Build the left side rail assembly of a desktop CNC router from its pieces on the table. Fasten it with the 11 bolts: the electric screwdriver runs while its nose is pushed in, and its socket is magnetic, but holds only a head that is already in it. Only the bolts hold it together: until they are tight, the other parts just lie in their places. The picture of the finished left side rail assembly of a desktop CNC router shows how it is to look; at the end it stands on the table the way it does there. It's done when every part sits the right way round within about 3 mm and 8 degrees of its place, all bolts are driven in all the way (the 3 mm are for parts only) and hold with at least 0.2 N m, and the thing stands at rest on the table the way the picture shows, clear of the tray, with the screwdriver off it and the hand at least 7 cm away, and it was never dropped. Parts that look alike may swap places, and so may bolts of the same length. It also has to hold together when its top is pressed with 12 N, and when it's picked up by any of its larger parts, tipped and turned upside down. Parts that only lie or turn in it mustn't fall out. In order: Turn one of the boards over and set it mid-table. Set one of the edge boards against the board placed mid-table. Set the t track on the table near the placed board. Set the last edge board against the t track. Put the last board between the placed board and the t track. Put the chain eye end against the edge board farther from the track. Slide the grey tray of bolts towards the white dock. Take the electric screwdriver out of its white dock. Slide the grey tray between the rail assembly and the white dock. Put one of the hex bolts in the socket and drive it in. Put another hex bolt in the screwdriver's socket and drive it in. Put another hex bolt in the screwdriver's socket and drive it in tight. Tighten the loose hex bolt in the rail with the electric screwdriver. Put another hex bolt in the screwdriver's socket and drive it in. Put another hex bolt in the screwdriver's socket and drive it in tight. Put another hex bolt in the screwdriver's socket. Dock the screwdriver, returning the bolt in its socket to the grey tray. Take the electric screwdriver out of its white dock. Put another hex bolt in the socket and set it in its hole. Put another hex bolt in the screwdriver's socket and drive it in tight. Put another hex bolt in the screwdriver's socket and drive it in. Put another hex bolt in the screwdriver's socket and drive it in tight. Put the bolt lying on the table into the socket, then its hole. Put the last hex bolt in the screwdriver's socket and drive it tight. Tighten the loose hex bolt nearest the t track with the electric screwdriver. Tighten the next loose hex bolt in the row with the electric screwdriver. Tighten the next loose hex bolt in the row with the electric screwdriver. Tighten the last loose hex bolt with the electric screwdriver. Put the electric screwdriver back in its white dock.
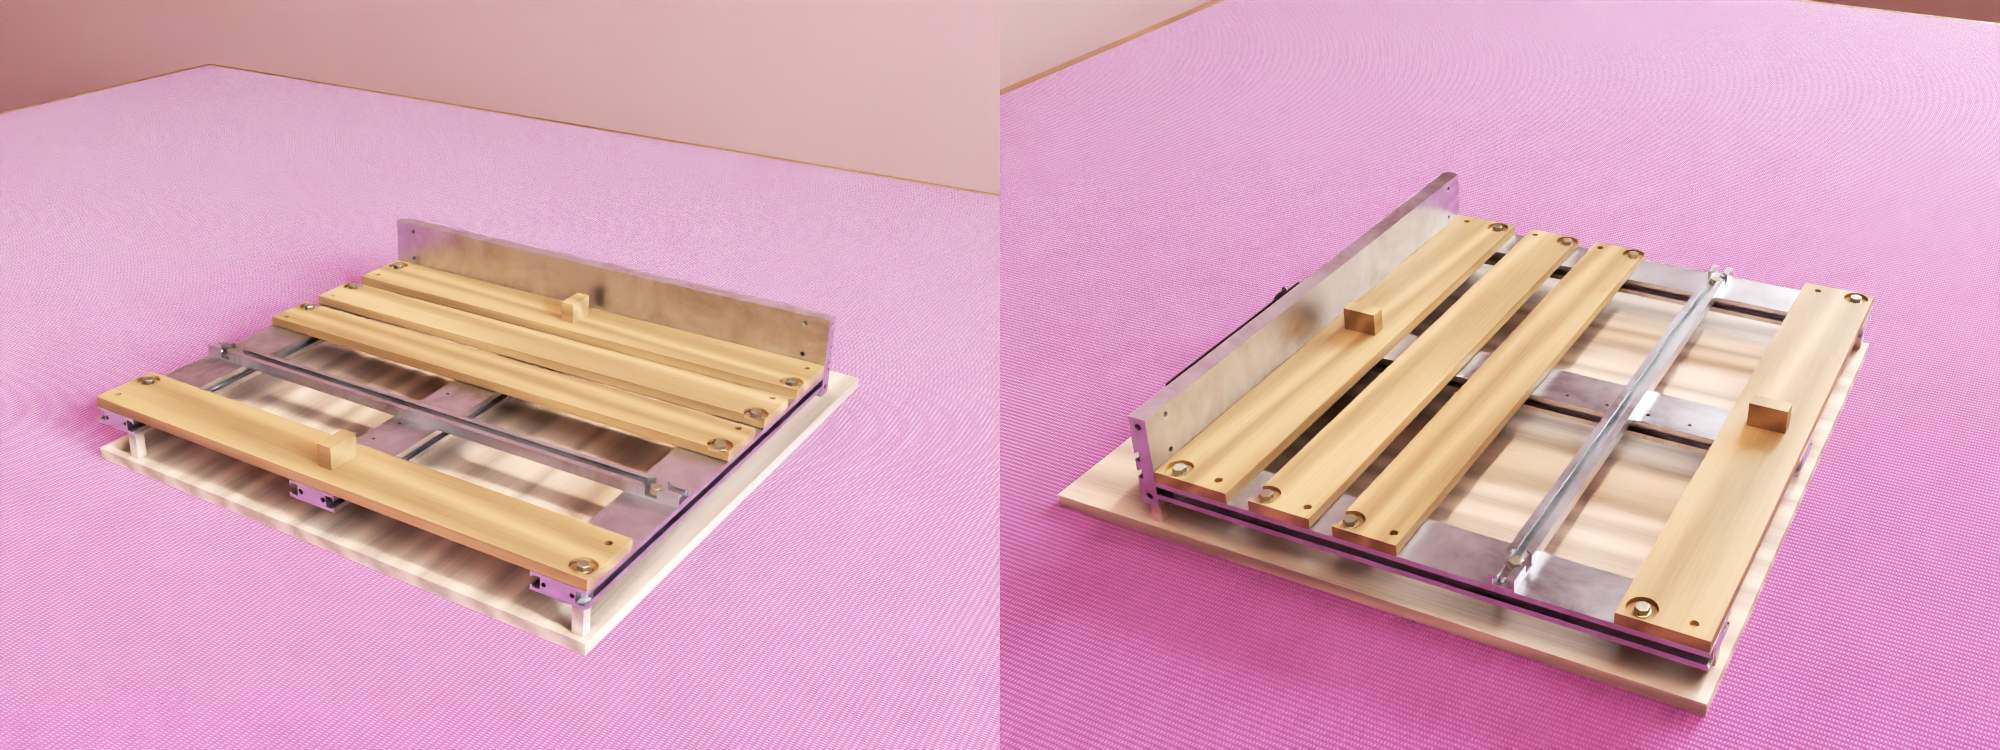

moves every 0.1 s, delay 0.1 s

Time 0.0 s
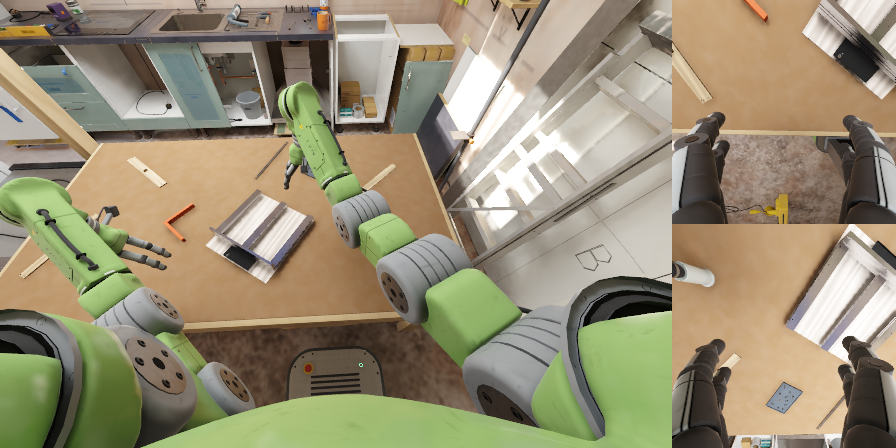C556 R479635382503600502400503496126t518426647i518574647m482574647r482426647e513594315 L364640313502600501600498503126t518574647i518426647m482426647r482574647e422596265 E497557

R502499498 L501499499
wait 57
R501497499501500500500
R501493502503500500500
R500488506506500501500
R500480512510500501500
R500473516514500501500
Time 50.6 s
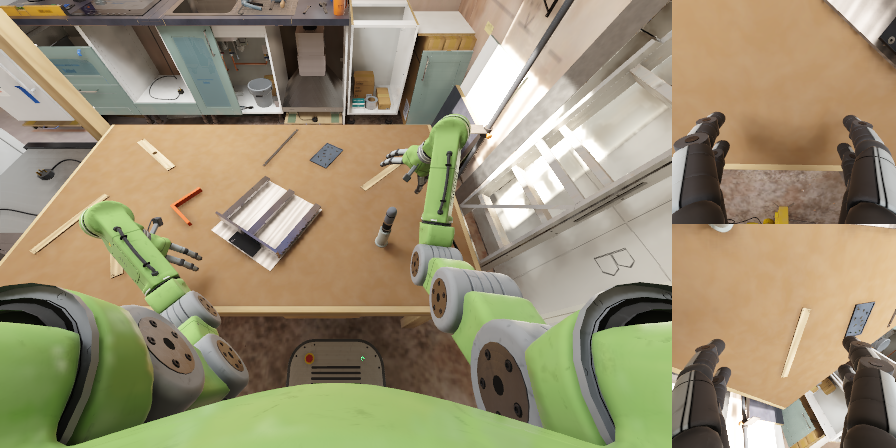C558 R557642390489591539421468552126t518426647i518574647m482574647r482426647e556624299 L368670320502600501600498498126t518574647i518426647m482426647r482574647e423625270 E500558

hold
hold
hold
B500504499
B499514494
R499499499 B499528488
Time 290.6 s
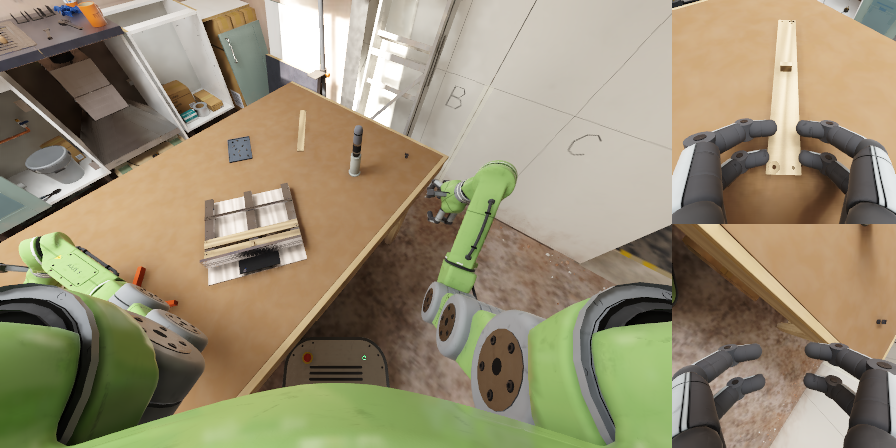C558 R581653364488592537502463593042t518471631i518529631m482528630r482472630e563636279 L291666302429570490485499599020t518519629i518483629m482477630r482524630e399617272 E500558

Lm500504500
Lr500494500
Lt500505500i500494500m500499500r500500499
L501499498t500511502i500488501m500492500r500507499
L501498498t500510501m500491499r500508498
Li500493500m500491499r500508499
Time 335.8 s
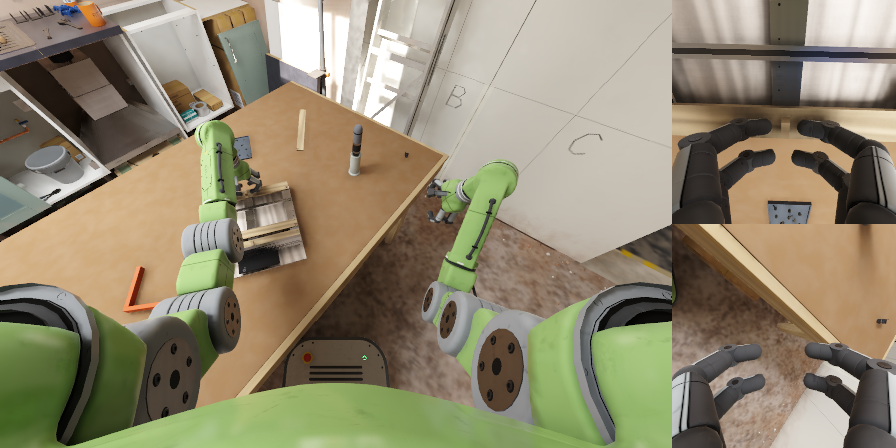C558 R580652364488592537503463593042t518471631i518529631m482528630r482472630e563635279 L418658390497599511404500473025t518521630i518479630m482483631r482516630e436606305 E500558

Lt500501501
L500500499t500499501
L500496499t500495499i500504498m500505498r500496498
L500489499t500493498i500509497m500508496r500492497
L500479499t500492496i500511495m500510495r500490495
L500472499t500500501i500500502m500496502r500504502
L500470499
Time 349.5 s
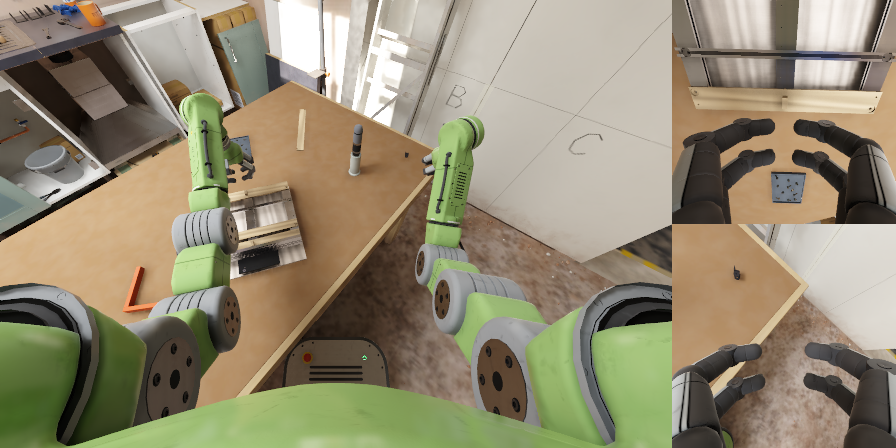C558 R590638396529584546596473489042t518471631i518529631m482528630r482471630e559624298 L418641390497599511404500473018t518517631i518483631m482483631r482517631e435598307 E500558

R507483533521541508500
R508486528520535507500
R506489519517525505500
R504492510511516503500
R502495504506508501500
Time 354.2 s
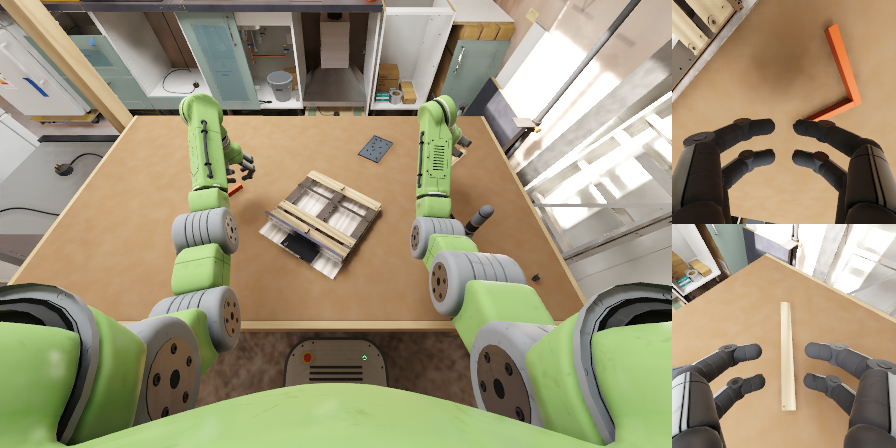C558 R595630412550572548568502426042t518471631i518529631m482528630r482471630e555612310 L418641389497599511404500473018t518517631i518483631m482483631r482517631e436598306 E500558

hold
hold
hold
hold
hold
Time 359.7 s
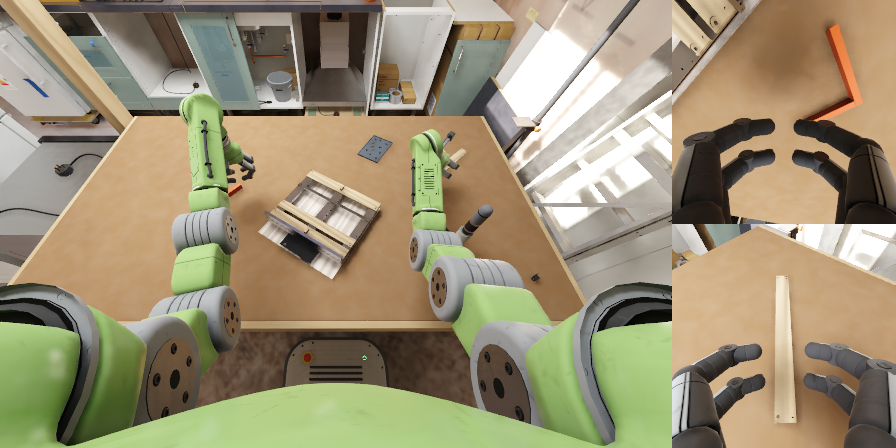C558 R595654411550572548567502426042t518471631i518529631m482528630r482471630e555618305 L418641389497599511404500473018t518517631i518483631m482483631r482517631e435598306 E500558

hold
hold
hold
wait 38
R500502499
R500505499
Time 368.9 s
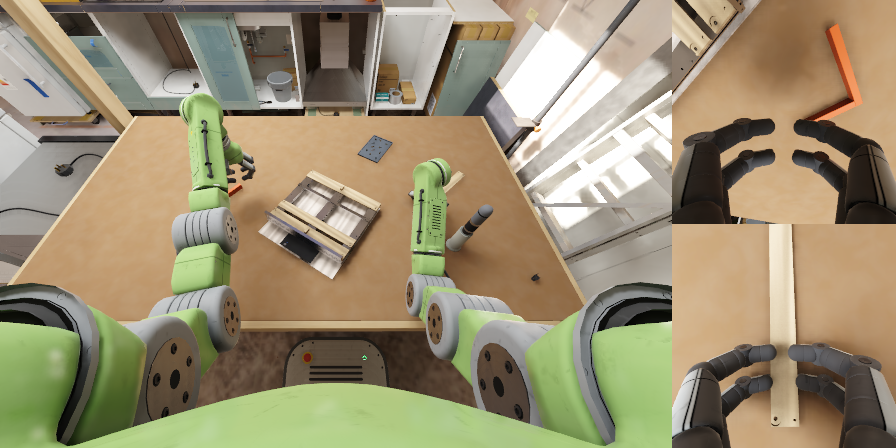C558 R582668376529591531567504426010t518486628i518512626m482520629r482480630e553634284 L418641390497599511404500473018t518517631i518483631m482483631r482517631e436598307 E500558

R496501486497500502500
R498501491497500501500t500499500i500501500m500493497r500508497
R499501495498500501500t500495501i500506502m500498499r500503499
Rt500489503i500513504m500505501r500495501
R500501499t500487504i500515504m500509501r500492501
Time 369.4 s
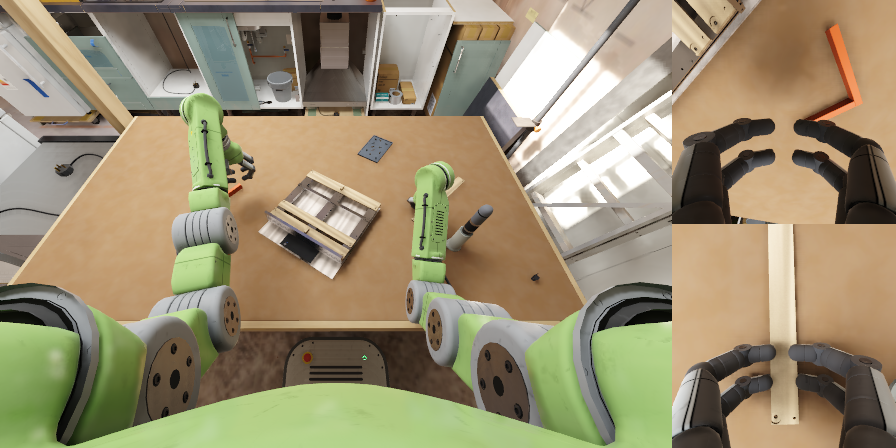C558 R580668369525593526567503426013t518484628i518513627m482520629r482480630e553636281 L418641390497599511404500473018t518517631i518483631m482483631r482517631e436598307 E500558

R500501499i500512502m500510501r500491501
Rt500495501m500508501r500491501
R500501499m500506501r500493501
Rt500500498r500494501
Rt500500499m500503502r500496502
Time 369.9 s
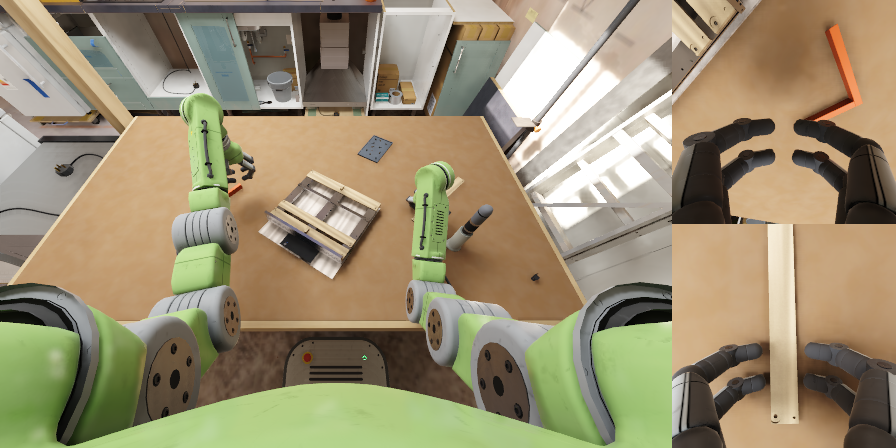C558 R580668369525593526567503426042t518471632i518529630m482529630r482471630e553635281 L418641390497599511404500473018t518517631i518483631m482483631r482517631e436598307 E500558

Rm500503502
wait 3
Rm500502502r500498502
hold
Re499486495
Le500499501
Rr500498502
Rm500500501r500499501
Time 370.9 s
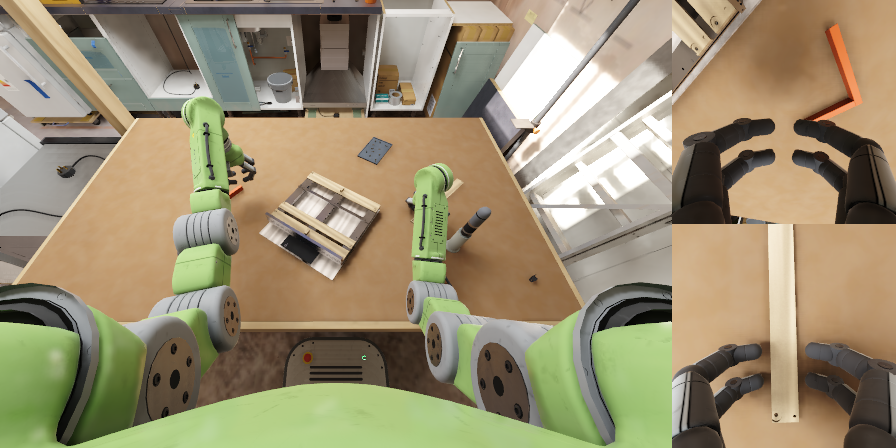C558 R580670369525593526567502426042t518471631i518529630m482531631r482470631e553634281 L418643390497599511404500473018t518517631i518483631m482483631r482517631e436599307 E500558

Rr500500501
Rm500500501
Rr500500501
Rm500499501r500501501
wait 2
Rm500498500r500502501
hold
Rr500502500
Rm500498500
Rr500502500
hold
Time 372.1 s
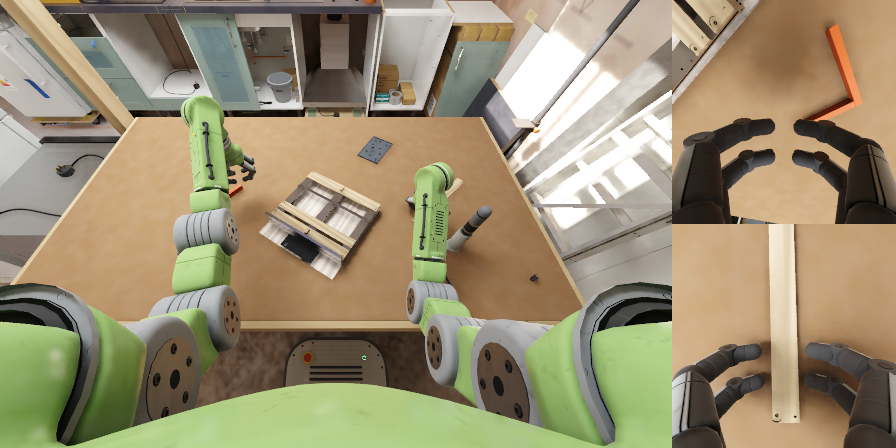C558 R580669369525593526567503426042t518471631i518529630m482529631r482471631e553634281 L418642390497599511404500473018t518517631i518483631m482483631r482517631e436599307 E500558

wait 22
R501498499 L501495499
R501491499e500489500 L501488499e500488501
R501481499m500501500e500479499 L500480499e500479501
R500474499m500501500r500499500e500473500 L500474499e500473501
R500473498e500473500 L500474498e500474501
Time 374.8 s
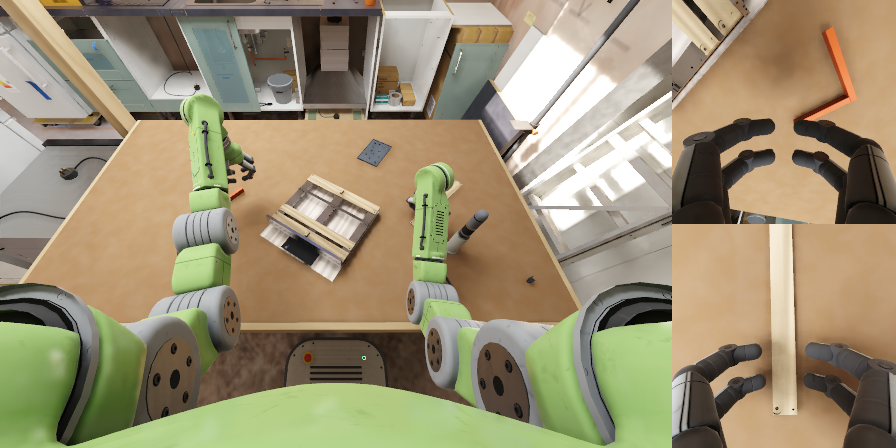C558 R580670369525593526567502426042t518471631i518529630m482528631r482472631e553635280 L418641390497599511404500473018t518517631i518483631m482483631r482517631e435600306 E500558

R500476499e500476501 L500476498e500476502
R500483500e500482501 L500483499
R500491500 L501491499
L501497499
hold
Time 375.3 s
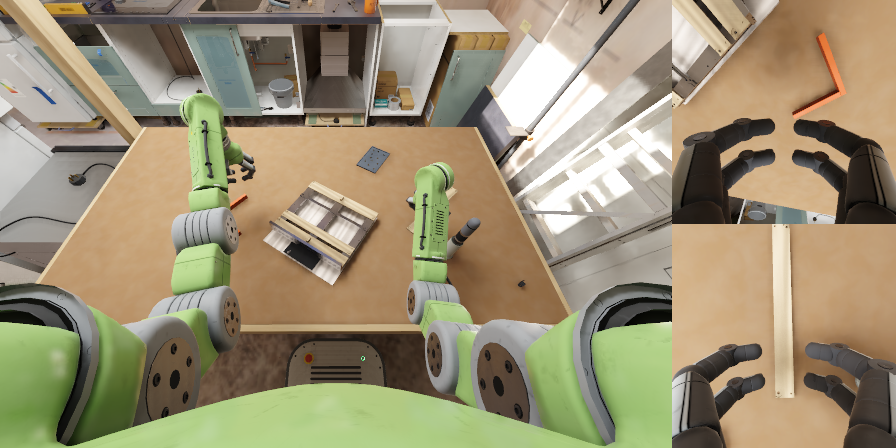C558 R580669369525593526567502426042t518471631i518529630m482529631r482471631e553633280 L418641390497599511404500473018t518517631i518483631m482483631r482517631e436598307 E500558

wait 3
L500499499
hold
R500499499
R499496498
R499493498
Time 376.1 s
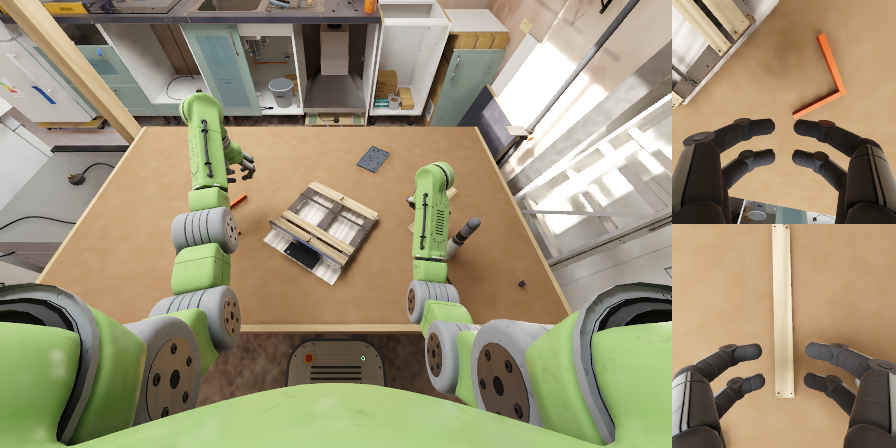C558 R580669369525593526567502426042t518471631i518529630m482529631r482471631e553633280 L418641390497599511404500473018t518517631i518483631m482483631r482517631e436598307 E500558

R499491498
R501491500499500502500
R508494506497500504500
R517500514495500505500
R525508523493500507500
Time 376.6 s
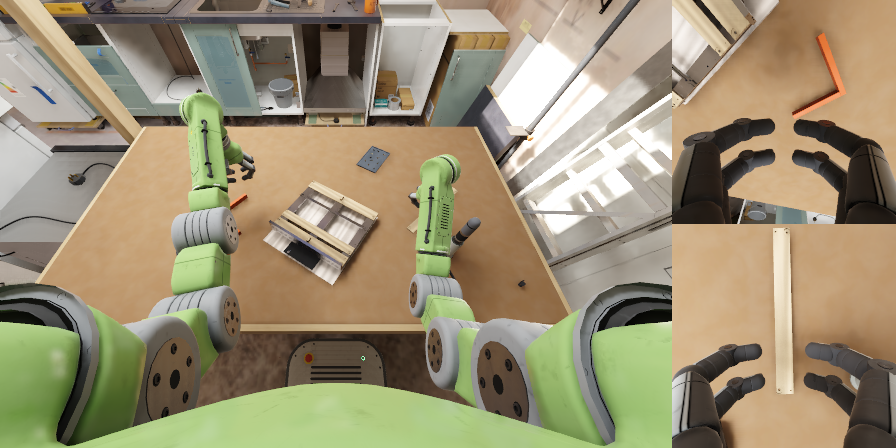C558 R582665371522595523567503426042t518471631i518529630m482529631r482471631e554631283 L418641390497599511404500473018t518517631i518483631m482483631r482517631e436598307 E500558

R528513526493500508500
R526514521494500508500
R520512514497500505500
R511508507499500503500
R504505502
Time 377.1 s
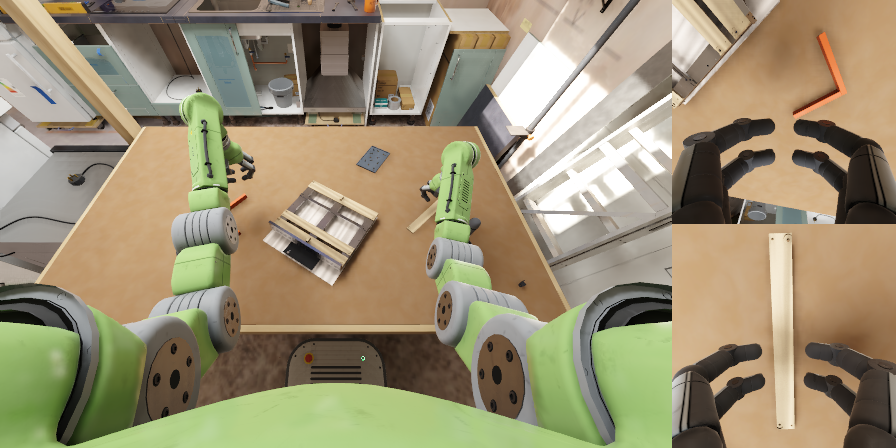C558 R593672381510599512567503426042t518471631i518529630m482529631r482471631e564619299 L418641389497599511404500473018t518517631i518483631m482483631r482517631e435598306 E500558

hold
hold
hold
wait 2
R500499499
hold
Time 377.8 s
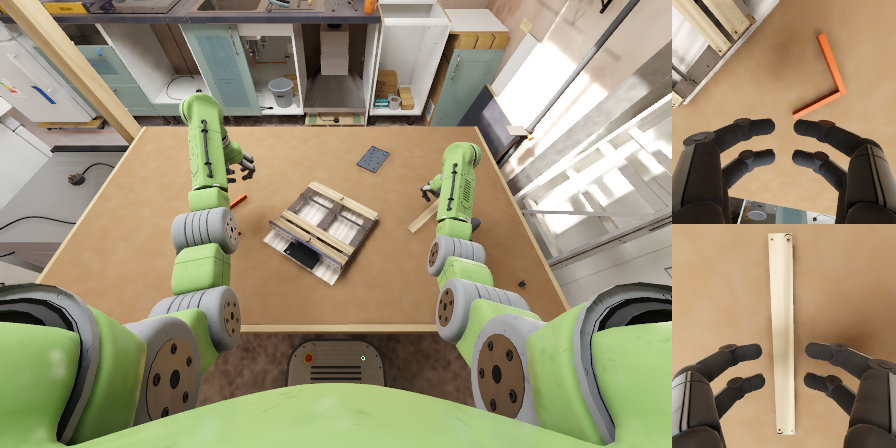C558 R594673382509599513567503426042t518471631i518529630m482529631r482471631e565618300 L418641390497599511404500473018t518517631i518483631m482483631r482517631e435598306 E500558

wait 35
R500500499
R500503499
R500508500
R501512500
R501514500
R502515500
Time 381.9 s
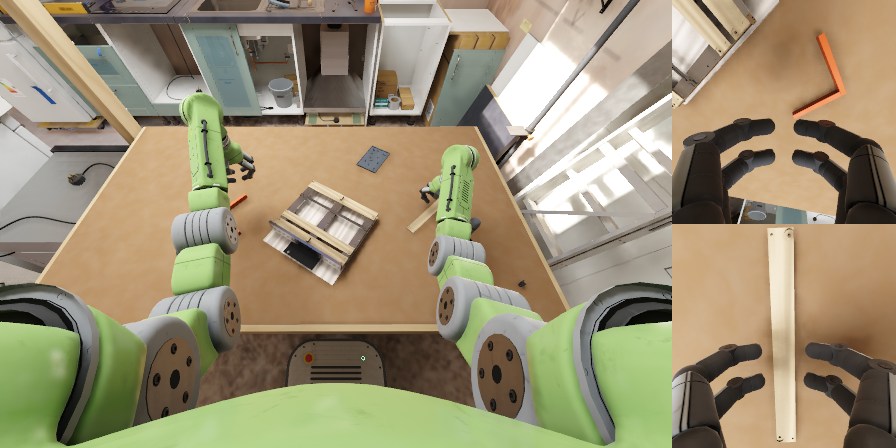C558 R594677382509599512567503426042t518471631i518529630m482529631r482471631e565618301 L418641390497599511404500473018t518517631i518483631m482483631r482517631e435598306 E500558

R502513500
R502511500
R501508500
R501505500
R500503499
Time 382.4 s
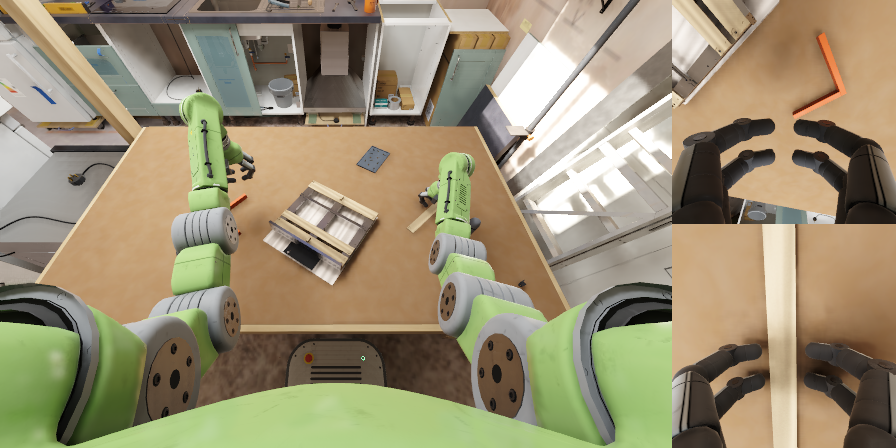C558 R595684383509599512567503426042t518471631i518529630m482529631r482471631e566618301 L418641389497599511404500473018t518517631i518483631m482483631r482517631e435598306 E500558

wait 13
Rm500501501
Rr500499501
hold
R500501498
R500500498t500505500i500495500m500495501r500505500
Rm500495500
Ri500495500m500495500r500505500
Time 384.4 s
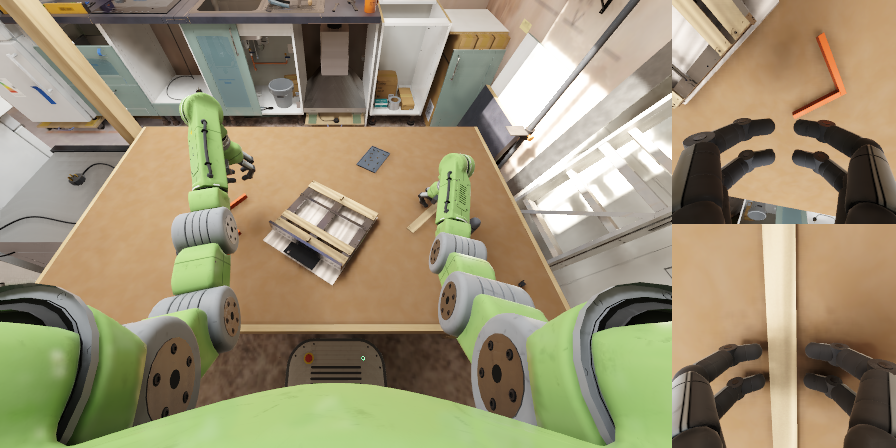C558 R596684383509599513567503426040t518472631i518528630m482528631r482472631e566618302 L418641390497599511404500473018t518517631i518483631m482483631r482517631e436598307 E500558

Rt500503500i500495500m500495500r500505500
Ri500495500m500495500r500505500
R500500499t500502500i500495500m500495500r500505500
R500500499t500503500i500495500m500495500r500499500
Rt500503500i500495500m500501500
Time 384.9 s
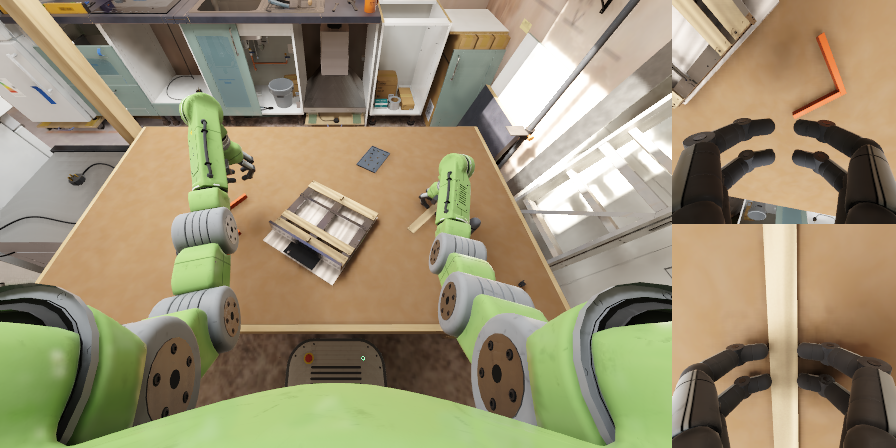C558 R596684383509599513567503426027t518478631i518520630m482521630r482479630e566618302 L418641390497599511404500473018t518517631i518483631m482483631r482517631e436598306 E500558

Rt500504500i500495500m500501500
Rt500504500i500495500
Rt500504499i500495500
Rt500504500i500495501
Rt500503500i500495500
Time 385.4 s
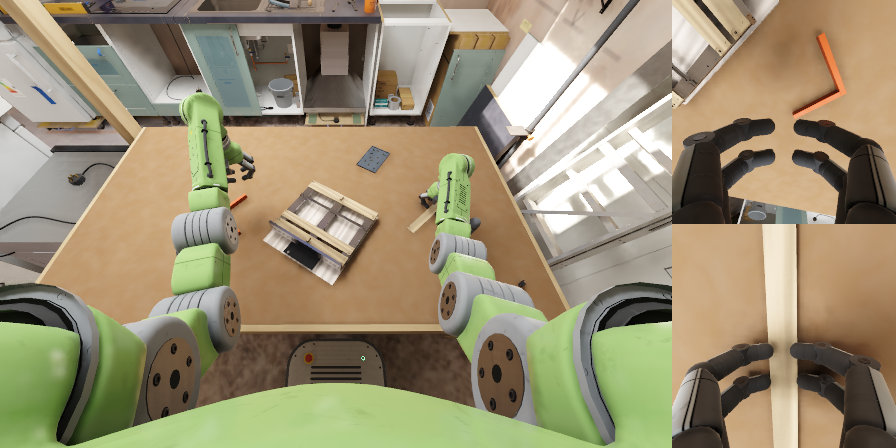C558 R596684383509599513567503426014t518483631i518513630m482521630r482478630e566618302 L418641390497599511404500473018t518517631i518483631m482483631r482517631e435598306 E500558

Rt500503500i500495500
Rt500503500i500495500
Ri500495500
Rt500503500
Rt500503500
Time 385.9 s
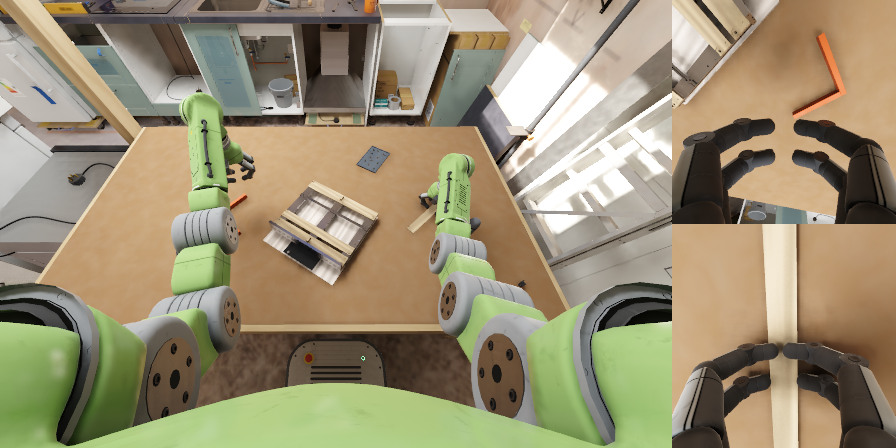C558 R596684383509599513567503426002t518488631i518506631m482521630r482478630e566618302 L418641390497599511404500473018t518517631i518483631m482483631r482517631e435598306 E500558

Rt500503500
Rt500503500
Rt500503500
Rt500503500
Rt500503499
Rt500504499
Rt500500499i500497498m500498500r500502500
Rt500502497i500493496m500495498r500505498
hold
hold
Rm500496499r500504499
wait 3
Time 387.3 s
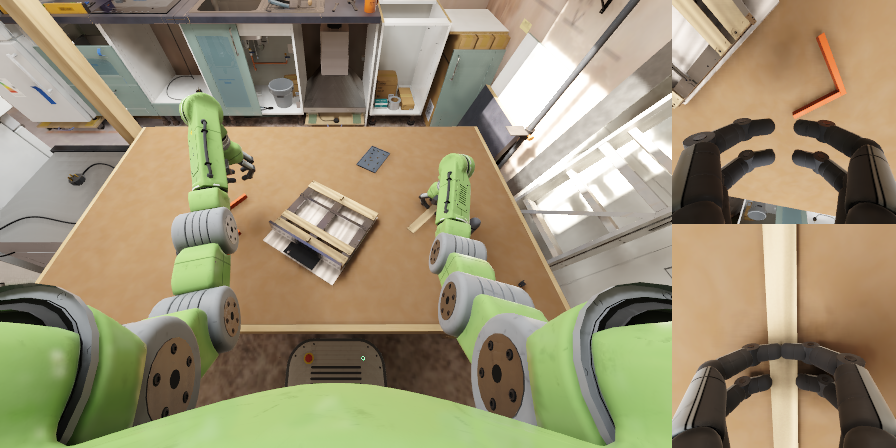C558 R596684383509599513567503426000t518492630i518504630m482520630r482479630e566618302 L418641390497599511404500473018t518517631i518483631m482483631r482517631e436598306 E500558

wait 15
R500498499
R500495499
R500492499
R500489499m500496498r500504498
R499487500500499500500t500504498i500493496m500495498r500505498
R497485502499497500500m500494497r500506497
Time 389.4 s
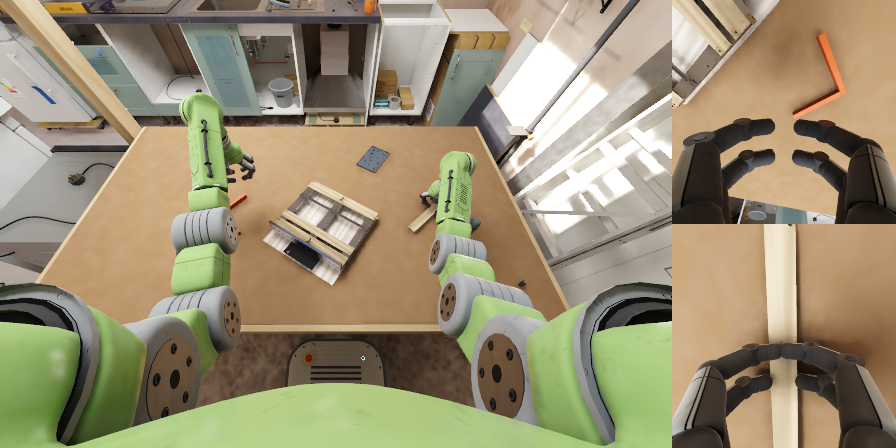C558 R596682383509599513567503426000t518492630i518504630m482519630r482479630e566618301 L418641389497599511404500473018t518517631i518483631m482483631r482517631e435598306 E500558

R491484505498489499500t500505497i500492495m500493497r500507497
R485483509497479499500i500491495m500492497r500508497
R476483513495469499500t500506496i500491494m500491496r500509496
R469484516494461499500i500490494
R465484517493457499500
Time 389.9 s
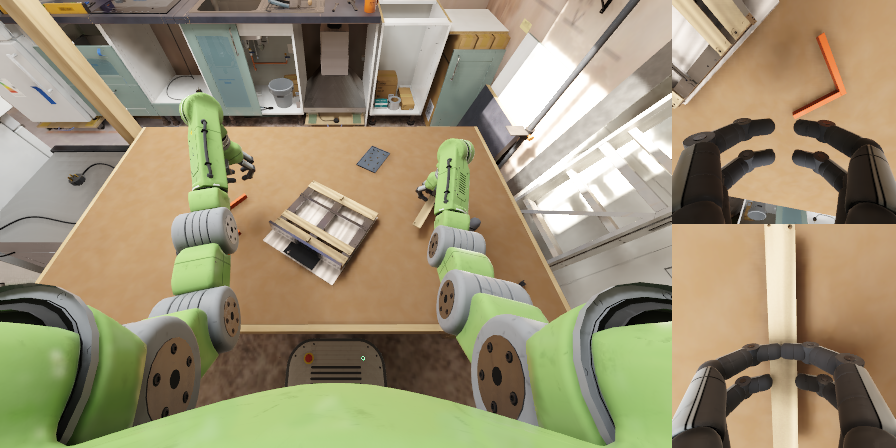C558 R589674387507599510586499449000t518492630i518503630m482519630r482480630e564613306 L418641390497599511404500473018t518517631i518483631m482483631r482517631e435598306 E500558

R464483517493456499500
R464483515494456499500
R463484513495456499500
R461485510495456500500
R461486508495455501500
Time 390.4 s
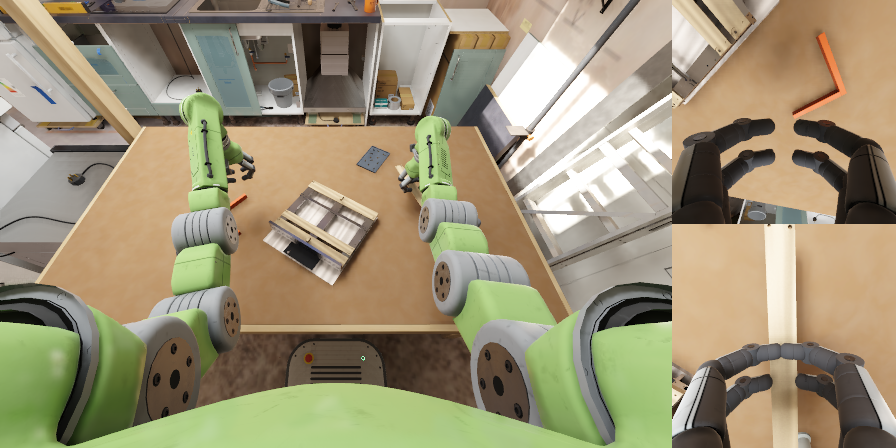C558 R570666395505600503596495529000t518492630i518503630m482519630r482480630e557601316 L418641389497599511404500473018t518517631i518483631m482483631r482517631e436598306 E500558

R461488505495455501500
R462489502495456501500
R467492500496463501500
R474494499497470501500
R478495498497474501500
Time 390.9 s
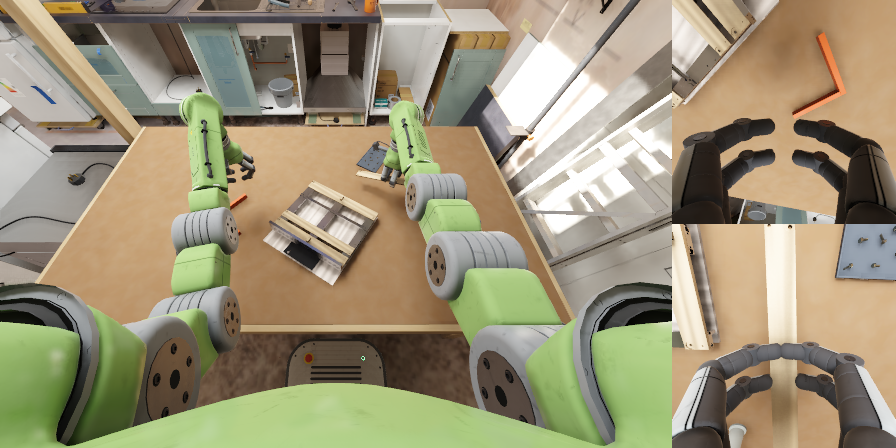C558 R551660399504600497546501589000t518492630i518503630m482519630r482480630e548589323 L418641389497599511404500473018t518517631i518483631m482483631r482517631e436598306 E500558

R476494496497471502500e488466510
R470493492496463502500
R466494488496457502500
R463495485496456503500
R462496483495456504500
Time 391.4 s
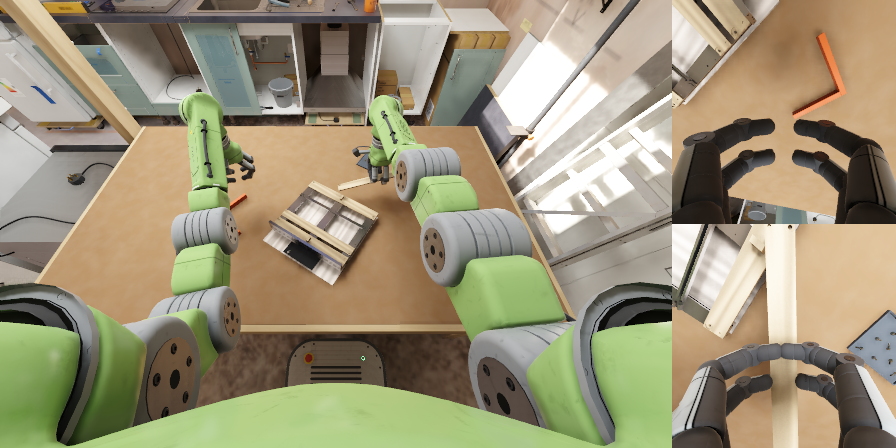C558 R536658398505600493483508598000t518492630i518503630m482519630r482480630e540578326 L418640389497599511404500473018t518517631i518483631m482483631r482517631e436598306 E500558

R464499479495455504500
R466500477496455504500
R469502474495455504500
R470503473495455505500e485522488
R469505471495456505500
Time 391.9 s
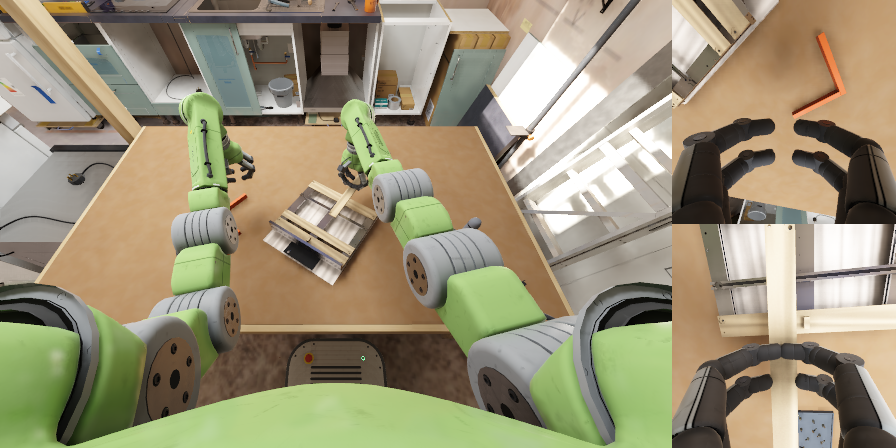C558 R516658390507599489415511551000t518492630i518503630m482519630r482480630e530588321 L418641389497599511404500473018t518517631i518483631m482483631r482517631e436598306 E500558

R469507470495456505500
R470506471494456506500
R472507470494456506500
R475506468494456506500
R478506468494457506500
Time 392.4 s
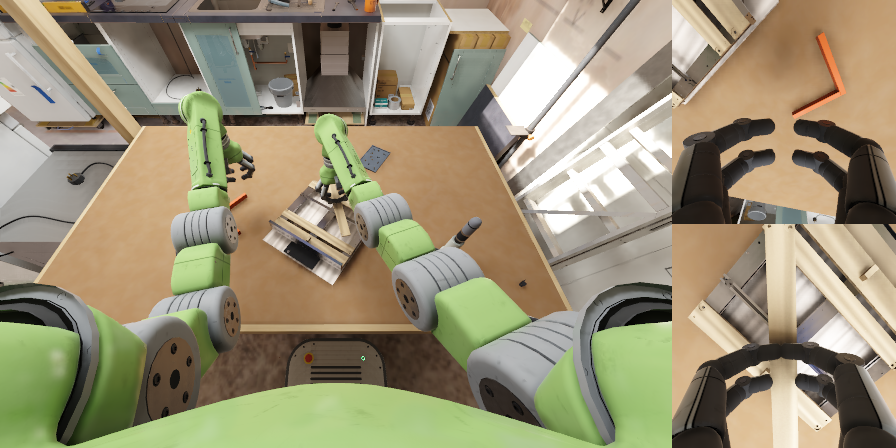C558 R498661376507599486405503470000t518492630i518503630m482519630r482480630e522599312 L418640389497599511404500473018t518517631i518483631m482483631r482517631e436597306 E500558

R482509471494461506500
R487511476495469505500
R492513484497480504500
R497512491498489502500
R500509496
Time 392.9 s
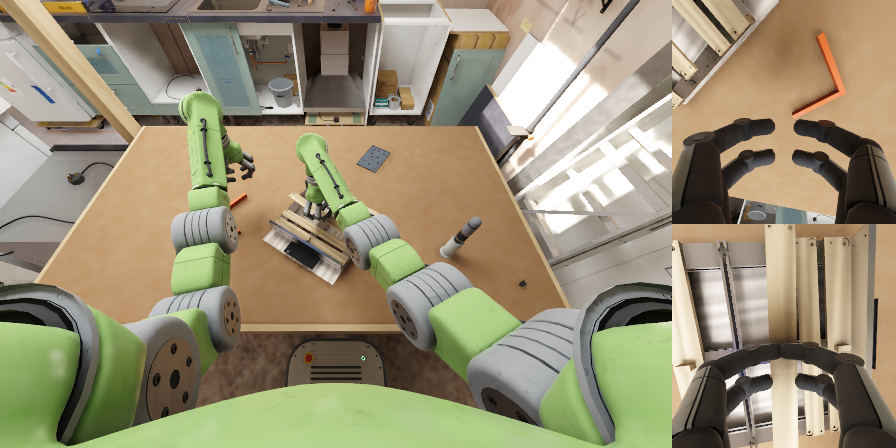C558 R488667363508598482442490419000t518492630i518503630m482519630r482480630e518606305 L418640390497599511404500473018t518517631i518483631m482483631r482517631e436597307 E500558

R501505499
R501503499
hold
hold
R501498498
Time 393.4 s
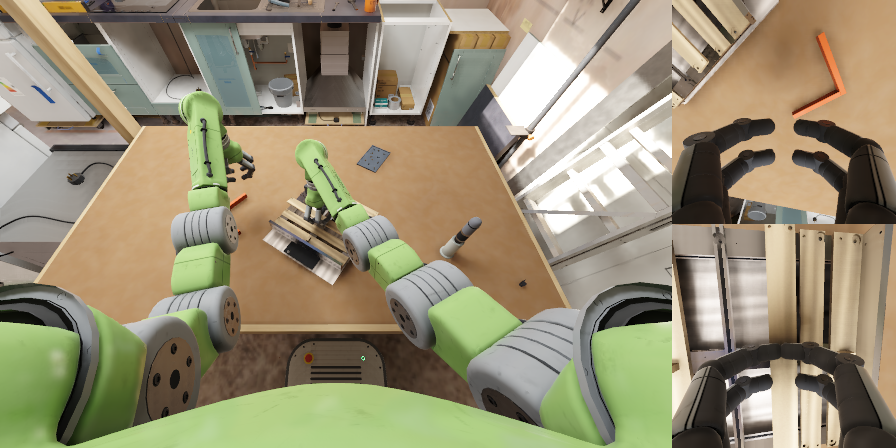C558 R488670362508598482445489417000t518492630i518503630m482519630r482480630e518607305 L418640389497599511404500473018t518517631i518483631m482483631r482517631e436597306 E500558

hold
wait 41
R501500499499500500500
R502503499498499499500
R502505499498499498500
R501506498498499498500
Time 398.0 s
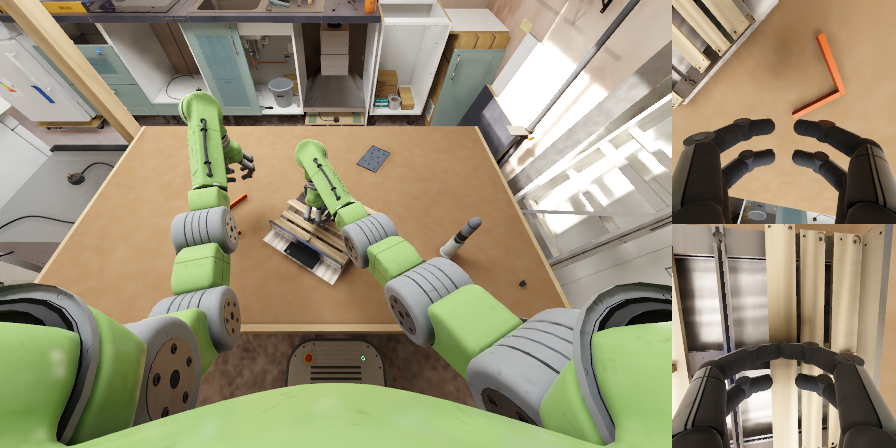C558 R488671362510597480445488417000t518492630i518503630m482519630r482480630e517606306 L418640390497599511404500473018t518517631i518483631m482483631r482517631e436597306 E500558

R501505498
R501504498500500499500
R502502498
R502501498
R502501498
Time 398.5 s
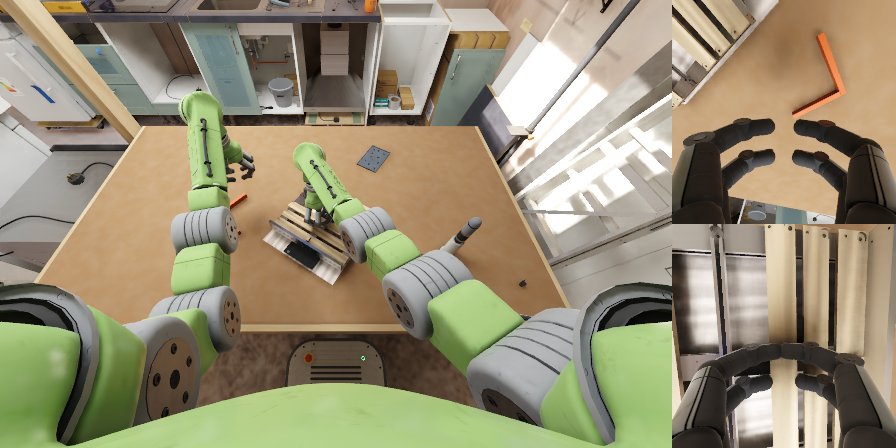C558 R488674362512597478445488417000t518492630i518503630m482519630r482480630e516603308 L418640389497599511404500473018t518517631i518483631m482483631r482517631e436597306 E500558

R501501499
R501501499
hold
hold
hold
R501500498
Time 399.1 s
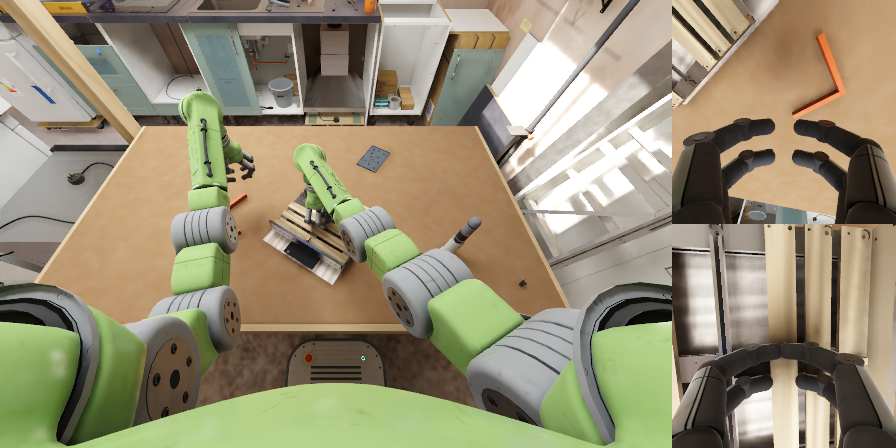C558 R488675362512597478445488417000t518492630i518503630m482520630r482480629e516603308 L418640390497599511404500473018t518517631i518483631m482483631r482517631e436597307 E500558

hold
hold
hold
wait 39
R502499498498500501500
R502499499497500502500
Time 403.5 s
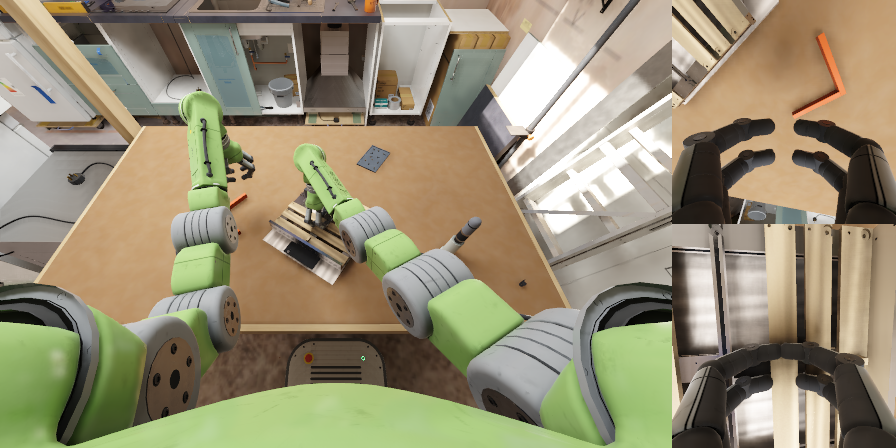C558 R488675362512597478445488417000t518492630i518503630m482520630r482480629e516603308 L418640390497599511404500473018t518517631i518483631m482483631r482517631e436597307 E500558

hold
Rr500508497
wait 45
Ri500491494
Rt500499498i500500497m500495497r500504498
Rt500488501i500514500m500502499r500497500
Rt500481502i500523501m500507500r500493502
